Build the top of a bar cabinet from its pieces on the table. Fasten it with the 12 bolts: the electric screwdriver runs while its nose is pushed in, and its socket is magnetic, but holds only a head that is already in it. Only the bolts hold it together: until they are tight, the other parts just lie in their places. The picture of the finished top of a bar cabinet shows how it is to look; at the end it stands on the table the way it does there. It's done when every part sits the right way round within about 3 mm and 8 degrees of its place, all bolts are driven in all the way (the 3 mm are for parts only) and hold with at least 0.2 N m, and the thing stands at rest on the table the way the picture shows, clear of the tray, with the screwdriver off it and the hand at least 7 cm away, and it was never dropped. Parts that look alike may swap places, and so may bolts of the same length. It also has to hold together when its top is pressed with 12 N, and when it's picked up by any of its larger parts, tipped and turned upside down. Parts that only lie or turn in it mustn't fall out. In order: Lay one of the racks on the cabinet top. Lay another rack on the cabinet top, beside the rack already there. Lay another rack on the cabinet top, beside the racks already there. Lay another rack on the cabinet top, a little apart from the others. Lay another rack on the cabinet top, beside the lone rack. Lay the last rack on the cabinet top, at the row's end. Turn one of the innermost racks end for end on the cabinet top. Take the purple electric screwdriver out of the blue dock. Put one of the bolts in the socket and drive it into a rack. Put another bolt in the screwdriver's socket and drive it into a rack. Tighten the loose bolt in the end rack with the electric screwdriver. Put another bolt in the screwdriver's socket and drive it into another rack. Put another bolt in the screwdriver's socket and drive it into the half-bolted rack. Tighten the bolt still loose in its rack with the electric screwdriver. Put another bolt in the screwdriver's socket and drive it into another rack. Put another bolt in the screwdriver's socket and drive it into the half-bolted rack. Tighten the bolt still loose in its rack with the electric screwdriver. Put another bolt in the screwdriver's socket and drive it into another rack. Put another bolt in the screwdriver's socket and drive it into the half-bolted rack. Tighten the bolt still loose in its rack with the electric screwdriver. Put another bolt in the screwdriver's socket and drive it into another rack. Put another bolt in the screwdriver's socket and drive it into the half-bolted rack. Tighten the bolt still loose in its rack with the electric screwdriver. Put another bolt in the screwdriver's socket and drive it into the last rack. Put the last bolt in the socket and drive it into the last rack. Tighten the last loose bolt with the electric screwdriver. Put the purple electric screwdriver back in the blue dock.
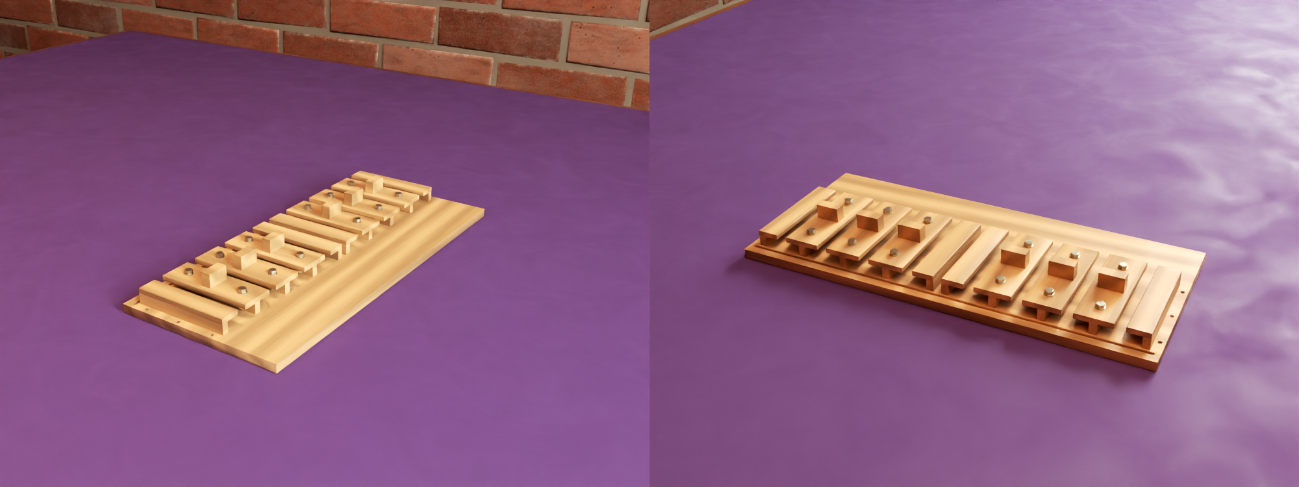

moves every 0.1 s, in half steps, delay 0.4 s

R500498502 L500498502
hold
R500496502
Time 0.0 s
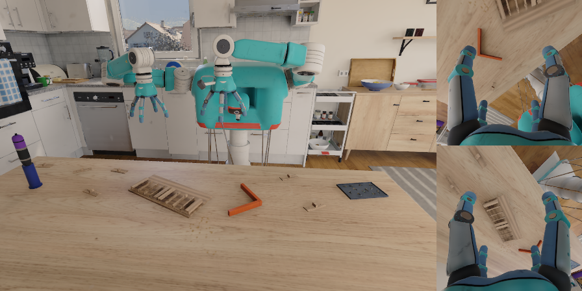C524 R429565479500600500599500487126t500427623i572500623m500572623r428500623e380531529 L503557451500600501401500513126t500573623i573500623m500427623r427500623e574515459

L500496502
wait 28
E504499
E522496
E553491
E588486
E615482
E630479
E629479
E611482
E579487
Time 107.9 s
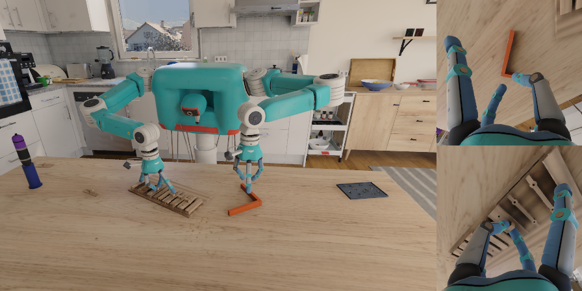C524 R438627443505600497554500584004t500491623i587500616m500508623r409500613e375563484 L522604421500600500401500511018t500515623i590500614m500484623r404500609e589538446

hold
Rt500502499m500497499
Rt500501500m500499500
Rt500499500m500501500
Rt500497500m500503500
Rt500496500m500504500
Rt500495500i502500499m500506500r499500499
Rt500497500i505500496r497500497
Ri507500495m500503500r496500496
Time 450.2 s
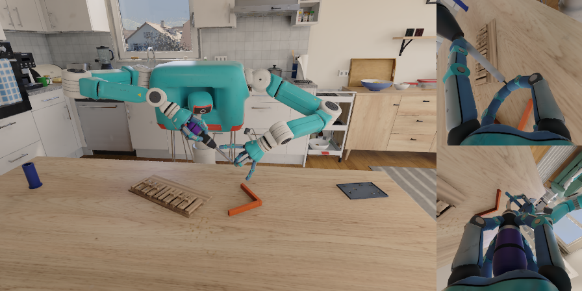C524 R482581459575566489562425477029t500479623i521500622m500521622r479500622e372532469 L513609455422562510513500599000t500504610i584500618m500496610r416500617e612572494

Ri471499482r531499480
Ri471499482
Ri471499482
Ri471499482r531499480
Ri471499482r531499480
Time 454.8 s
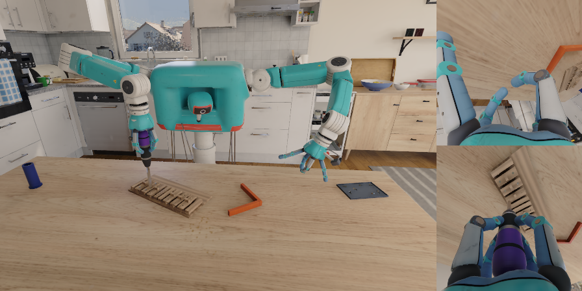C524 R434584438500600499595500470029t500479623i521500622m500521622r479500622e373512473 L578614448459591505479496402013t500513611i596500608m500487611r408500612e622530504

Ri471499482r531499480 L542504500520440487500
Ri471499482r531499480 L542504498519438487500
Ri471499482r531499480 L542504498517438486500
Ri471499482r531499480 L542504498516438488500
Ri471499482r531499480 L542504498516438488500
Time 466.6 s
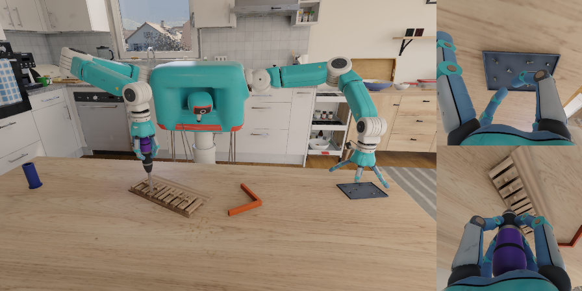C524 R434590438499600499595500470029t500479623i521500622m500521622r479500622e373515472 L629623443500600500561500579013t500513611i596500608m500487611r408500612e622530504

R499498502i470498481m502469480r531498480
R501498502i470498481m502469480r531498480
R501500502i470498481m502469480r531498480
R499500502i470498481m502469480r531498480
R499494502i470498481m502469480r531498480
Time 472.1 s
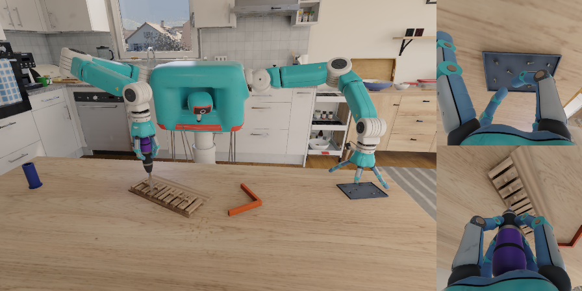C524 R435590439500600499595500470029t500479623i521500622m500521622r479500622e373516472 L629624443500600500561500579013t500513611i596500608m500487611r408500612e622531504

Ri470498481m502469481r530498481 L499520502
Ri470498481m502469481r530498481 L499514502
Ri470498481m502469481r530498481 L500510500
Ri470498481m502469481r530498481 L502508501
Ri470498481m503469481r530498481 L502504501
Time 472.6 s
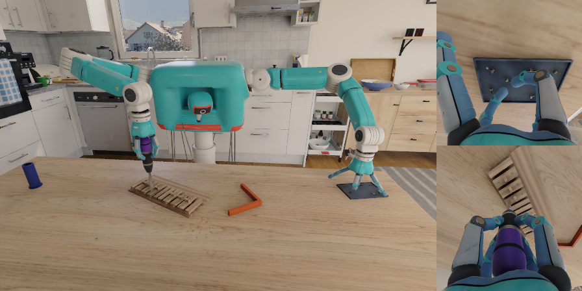C524 R435590439500600499595500470029t500479623i521500622m500521622r479500622e373516472 L630632444500600500563500577013t500513611i596500608m500487611r408500612e622536503

Ri470498481m503469481r530498481 L499502502
Ri470498481m503469481r530498481
Ri470498481m503469481r530498481
Ri470498481m503469481r530498481 Lm500499501
Ri470498481m503469481r530498481
Rt501523487i470498481m503469481r530498481 Lt500501501
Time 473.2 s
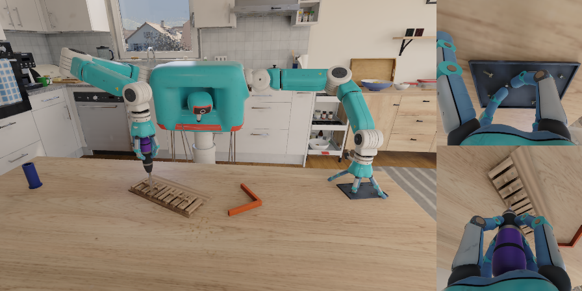C524 R434590439500600499595500470029t500479623i521500622m500521622r479500622e373516472 L630635443500600500563500578012t500513610i596500608m500487610r408500612e622539502

Rt501523487i470498481m503469481r530498481 Lt500496501m500504501
R502496501t501523487i470498481m503469481r530498481
R502498501t501523487i470498481m503469481r530498481
R502500501t501523487i470498481m503469481r530498481 Lt500496501m500504501
R499502502t501523487i470498481m503469481r530498481 Lt500496501m500504501
R499506502t501523487i470498481m503469481r530498481 Lt500496501m500504501
R500508500t501523487i470498481m503469481r530498481 Lt500501500m500501500
Ri470498480m503469480r530498481 Lt500499498i499500501m500503497r497500497
Ri470498481m503469481r530498481 Lt500498497i497500503m500505496r499500499
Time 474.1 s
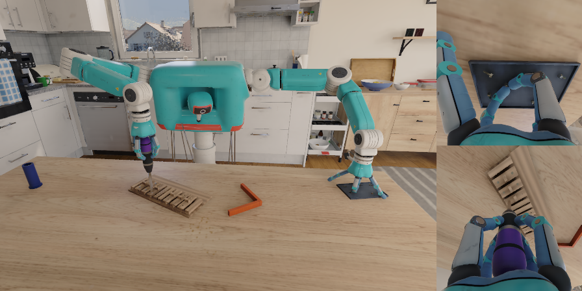C524 R435590439500600499595500470029t500479623i521500622m500521622r479500622e374516471 L630635443500600500563500578001t500507611i596500608m500493611r408500612e622539502

R499504502i470498481m503469480r530498481 Lt500497498i496500504r501500500
Ri470498481m503469480r530498481 Li495500504m500504498
Ri470498481m503469480r530498481 Li495500504
Ri470498481m503469480r530498481 Lr499500500
Ri470498481m503469480r530498481 L499498502i496500503
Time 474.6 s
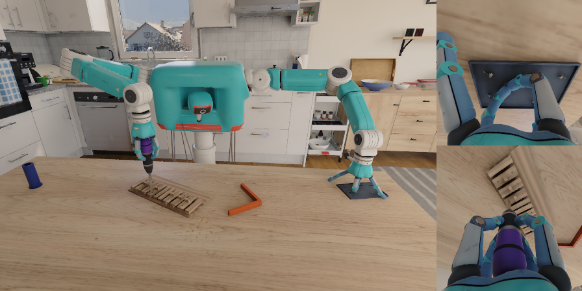C524 R435591438500600499595500470029t500479623i521500622m500521622r479500622e374516471 L630635443500600500563500578000t500506610i595500610m500494610r409500613e622539502

Ri470498481m503469480r530498481 L499494502i496500503
Ri470498481m503469480r530498481 L499488502r501500500
Ri470498481m503469480r530498481 L500484500t500497498i497500502m500505497r503500502
Ri470498481m503469480r530498481 L500486500t500496498i497500502m500506496r505500503
Ri470498481m503469480r530498481 L500488500t500496497i496500502r506500504
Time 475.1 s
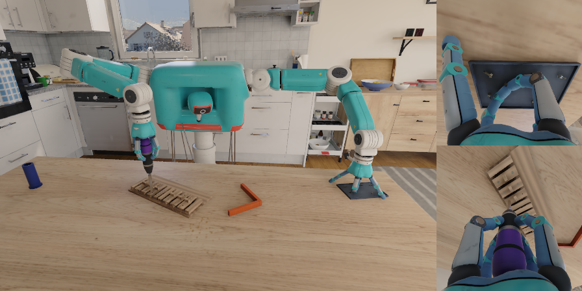C524 R435591438500600499595500470029t500479623i521500622m500521622r479500622e374516471 L630635443500600500563500578000t500506610i590500614m500494610r410500614e622539502

Ri470498481m503469480r530498481 Lt500495497i495500503m500507495r506500504
Ri470498481m503469480r530498481 Li495500503m500508494r506500503
Ri470498481m503469480r530498481 Li494500503r506500503
Ri470498481m503469480r530498481 Li495500503r506500503
Ri470498481m503469480r530498481 Li496500502r506500503
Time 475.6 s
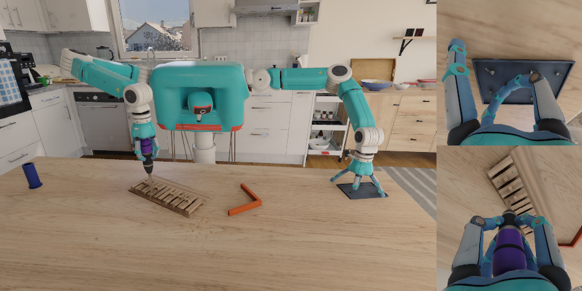C524 R435591438500600499595500470029t500479623i521500622m500521622r479500622e374516471 L630632443500600500563500578000t500505610i585500617m500494610r415500617e622537503

Rt501523487i470498481m503469480r530498481 Li496500502
Rt501523487i470498481m503469480r530498481 Li498500501
Rt501523487i470498481m503469480r530498481 Li498500501
Rt501523487i470498481m503469480r530498481 Lt500498499i501500499m500505497r503500502
Rt501523487i470498481m503469480r530498481 Li504500498r500500501
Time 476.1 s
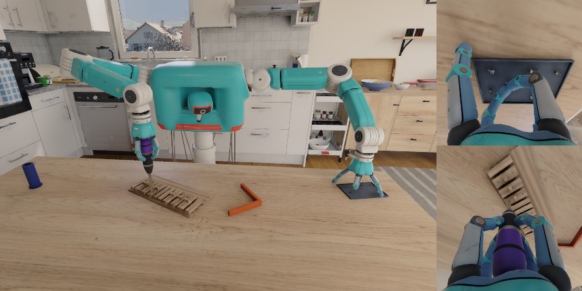C524 R435591438500600499595500470029t500479623i521500622m500521622r479500622e374516471 L630632443500600499563500577000t500505610i578500621m500495611r419500619e622537503

Rt501523487i470498481m503469480r530498481 Li506500497r499500500
Rt501523487i470498481m503469480r530498481 Lt500497498i506500497r499500499
Rt501523487i470498481m503469480r530498481 Lr499500499
Rt501523487i470498481m503469480r530498481 Li503500498
Rt501523487i470498481m503469480r530498481 Lr499500499
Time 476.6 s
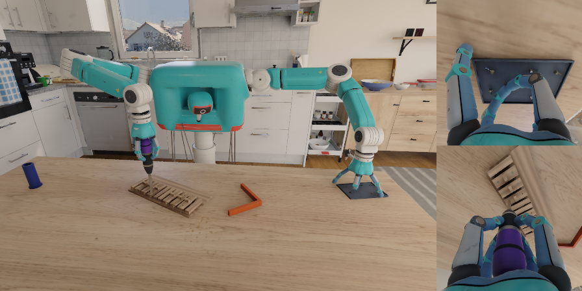C524 R435591438500600499595500470029t500479623i521500622m500521622r479500622e374516471 L630632443500600499563500577000t500505611i578500621m500495611r418500619e622537503

Rt501523487i470498481m503469480r530498481
Rt501523487i470498481m503469480r530498481
Rt501523487i470498481m503469480r530498481
Rt501523487i470498481m503469480r530498481
Rt501523487i470498481m503469480r530498481
Rt501523487i470498481m503469480r530498481
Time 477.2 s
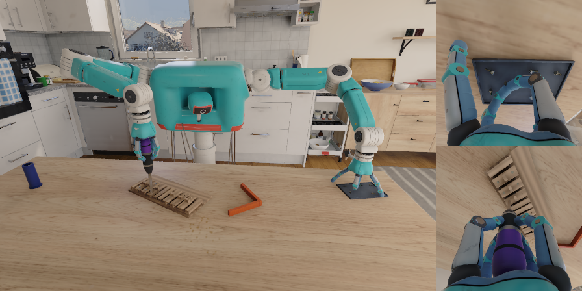C524 R435591438500600499595500470029t500479623i521500622m500521622r479500622e374516471 L630632444500600500563500577000t500504610i584500618m500495611r416500617e622537503

Rt501523487i470498481m503469480r530498481
Rt501523487i470498481m503469480r530498481
Rt501523487i470498481m503469480r530498481
Rt501523487i470498481m503469480r530498481
Rt501523487i470498481m503469480r530498481
Rt501523487i470498481m503469480r530498481
Rt501523487i470498481m503469480r530498481
Rt501523487i470498481m503469480r530498481
Rt501523487i470498481m503469480r530498481 Lm500505496
Rt501523487i470498481m503469480r530498481
Rt501523487i470498481m503469480r530498481
Rt501523487i470498481m503469480r530498481 Li499500501m500505497r501500501
Rt501523487i470498481m503469480r530498481 Li498500501r502500502
Rt501523487i470498481m503469480r530498481 Li497500502m500504497r503500502
Rt501523487i470498481m503469480r530498481
Rt501523487i470498481m503469480r530498481
Rt501523487i470498482m503469480r530498481 Lr501500501
Rt501523487i470498482m503469480r530498481 Lt500498499i501500499r501500500
Rt501523487i470498482m503469480r530498481 Lm500504498r501500500
Rt501523487i470498481m503469480r530498481 Lm500503498r501500500
R499500502500498500500t501523487i470498481m503469480r530498481 Lt500499499i501500500m500501499
R499498504500496500500t501523487i470498481m503469480r530498481 Lt500501500i499500501m500499500r499500500
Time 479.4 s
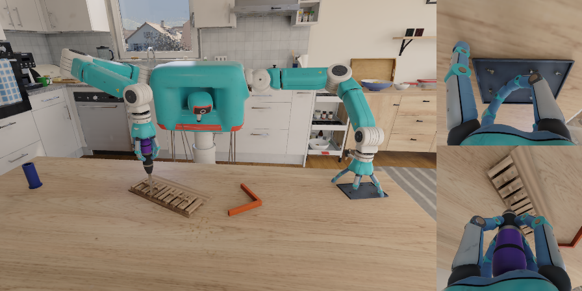C524 R435591438500600499595500470029t500479623i521500622m500521622r479500622e374516471 L630632443500600500563500578000t500504610i581500619m500496611r417500618e622537503

R494496505499492498500t501523487i470498482m503469480r530498481 Lt500502500m500498500
R490496507495492494500t501523487i470498482m503469480r530498481 L499496502t500504500m500496500
R477498514490494485500t501523487i470498482m503469480r530498481 L499486502t500505500m500495500r501500501
R467500521486498477500t501523487i470498482m503469480r530498481 L500476500t500507500i506500496m500493500r495500497
R461502526483500474500t501523487i470498481m503469480r530498481 L500458500i510500493r492500494
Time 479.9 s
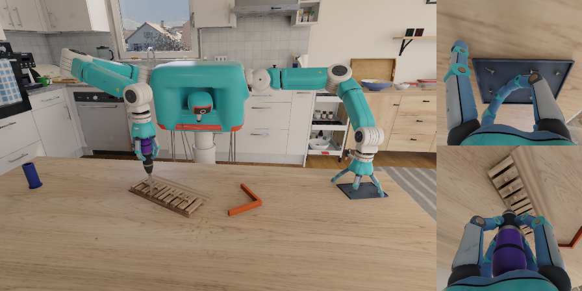C524 R435591439500600499596500472029t500479623i521500622m500521622r479500622e374516471 L630632443500600500563500577000t500505611i582500619m500495611r416500617e622537503

R463504527483500472500t501523487i470498481m503469480r530498481 L500448500i511500493r491500493
R463508527483500472500t501523487i470498482m503469480r530498481 L500460500i510500493r493500494
R461510526481500472500t501523487i470498482m503469480r530498481 Li507500495r494500496
R464514525481500473500t501523487i470498482m503469480r530498481
R467516521483500474500t501523487i470498482m503469480r530498481 Li502500498
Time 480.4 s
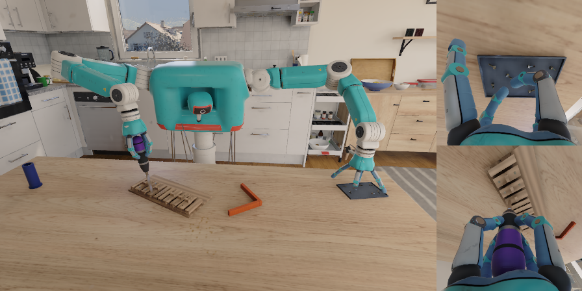C524 R428591443517598487595480476029t500479623i521500622m500521622r479500622e359518480 L630626443500600500563500578011t500512611i587500615m500488611r411500614e622534503

R474514517488500478500t501523487i470498482m503469480r530498481
R481510513490498485500t501523487i470498482m503469480r530498481 Lr499500499
R492504506494498492500t501523487i470498482m503469481r530498481 L502498501i502500498r498500498
Rt501523487i470498482m503469481r530498482
Rt501523487i470498482m503469481r530498482 Li503500497
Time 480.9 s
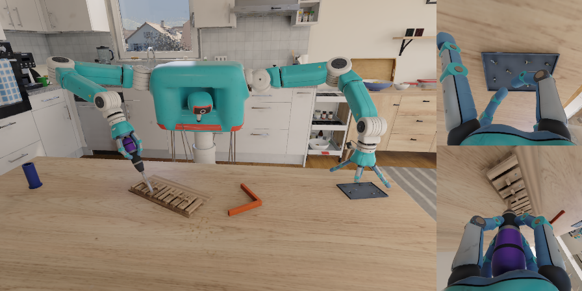C524 R418595449541587472587454481029t500479623i521500622m500521622r479500622e341524500 L630623443500600500563500578012t500513611i595500610m500487611r405500610e622531504

Rt501523487i470498482m503469481r530498482
Rt501523487i470498482m503469481r530498481
Rt501523487i470498482m503469481r530498481 Li502500498
Rt501523487i470498482m503469481r530498481
Rt501523487i470498482m503469481r530498481
Rt501523487i470498482m503469481r530498481
Rt501523487i470498482m503469481r530498482
Rt501523487i470498482m503469481r530498482
Rt501523487i470498482m503469481r530498481
Rt501523487i470498482m503469481r530498481
Rt501523487i470498482m503469481r530498481
Rt501523487i470498482m503469481r530498482
Rt501523487i470498482m503469481r530498482
Rt501523487i470498482m503469481r530498482
Rt501523487i470498482m503469481r530498481
Rt501523487i470498482m503469481r530498481
Rt501523487i470498482m503469481r530498482
Rt501523487i470498482m503469481r530498482
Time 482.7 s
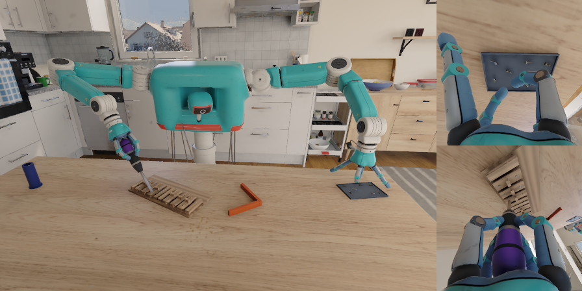C524 R417596450545584470584448484029t500479623i521500622m500521622r479500622e338525506 L630623443500600500563500578012t500513611i594500611m500487611r405500610e622531504

Rt501523487i470498482m503469481r530498482
Rt501523487i470498482m503469481r530498481
Rt501523487i470498482m503469481r530498481
Rt501523487i470498482m503469481r530498482
Rt501523487i470498482m503469481r530498482
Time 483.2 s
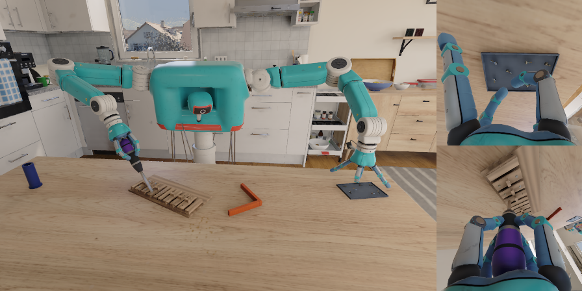C524 R417596450545584470584448484029t500479623i521500622m500521622r479500622e338525506 L630623443500600500563500578012t500513611i594500611m500487611r405500610e622531504

Rt501523487i470498482m503469481r530498482
Rt501523487i470498482m503469481r530498481
Rt501523487i470498482m503469481r530498481
Rt501523487i470498482m503469481r530498481 L499500502
Rt501523487i470498482m503469481r530498482 L499506502
Rt501523487i470498482m503469481r530498482 L500518500
Rt501523487i470498482m503469481r530498482 L500528500
Rt501523487i470498482m503469481r530498481 L499530502
Rt501523487i470498482m503469481r530498481 L499530502
Rt501523487i470498482m503469481r530498481 L500524500
Rt501523487i470498482m503469481r530498482 L500518500
Rt501523487i470498482m503469481r530498482 L502512501
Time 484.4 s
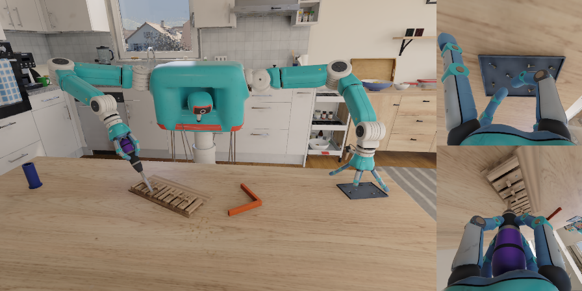C524 R417596450545584470584448484029t500479623i521500622m500521622r479500622e338525506 L630627443500600500563500578012t500513611i594500611m500487611r405500610e622533504

Rt501523487i470498482m503469481r530498482 L501510502
Rt501523487i470498482m503469481r530498481 L501506502
Rt501523487i470498482m503469481r530498481 L500502500
Rt501523487i470498482m503469481r530498481 L500502500m500499501
Rt501523487i470498482m503469481r530498482 Lt500501501
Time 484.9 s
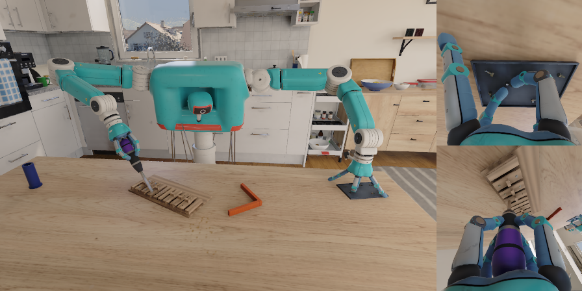C524 R417596450545584470584448484029t500479623i521500622m500521622r479500622e338525506 L630634444500600500563500578012t500513611i594500611m500487611r405500610e622538502

Rt501523487i470498482m503469481r530498482
Rt501523487i470498482m503469481r530498481 Lt500501502
Rt501523487i470498482m503469481r530498481 Lm500498502
Rt501523487i470498482m503469481r530498481 Lm500499502
R502496501t501523487i470498482m503469481r530498482 Lt500496501m500504501
R500492500t501523487i470498482m503469481r530498482
R497488503t501523487i470498482m503469481r530498482 Lt500496501m500504501
R494480505i470498482m503469481r530498481 Lt500496501m500504501
R491476508i470498482m503469481r530498481 Lt500496501m500504501
R491476508i470498482m503469481r530498481 Lt500496501m500504501
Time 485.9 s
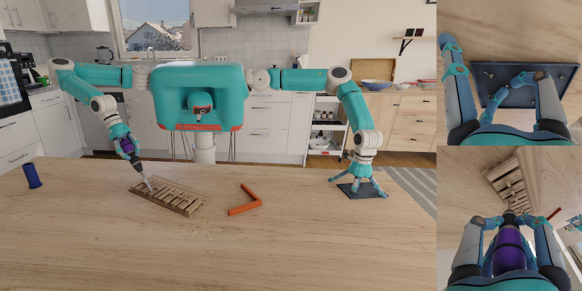C524 R417596450545584470584449483029t500479623i521500622m500521622r479500622e338525506 L630635444500600500563500578009t500511611i594500611m500489611r405500610e622539502

R494480507i470498482m503469481r530498481 Lt500500499m500501500
R497484503i470498482m503469481r530498481 Lt500499498i501500499m500504497r500500499
R498490501i470498481m503469480r530498481 Lt500498497i499500501m500505495r502500502
Ri470498481m503469480r530498481 Lt500497498i498500502m500505497r503500502
Ri470498482m503469481r530498481 Li498500502m500504498r502500502
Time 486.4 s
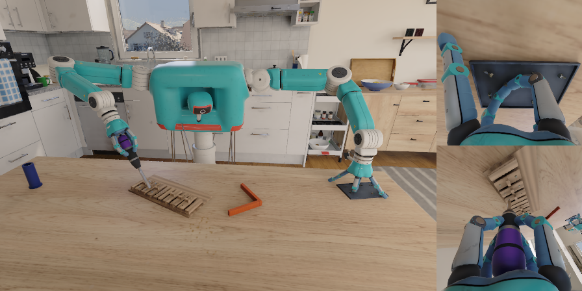C524 R415592451545584470584449483029t500479623i521500622m500521622r479500622e337523509 L630634443500600499563500578000t500505611i594500611m500494611r405500610e622539502

Ri470498482m503469481r530498481 Lt500496498i497500502m500505497r502500502
Ri470498482m503469481r530498481 L499498502i497500503m500506496r505500504
Ri470498481m503469480r530498481 L499496502t500495498i496500503m500507496r504500503
Ri470498481m503469480r530498481 L499492502t500495497i495500504m500508495r504500503
Ri470498481m503469480r530498481 L499486502r504500503
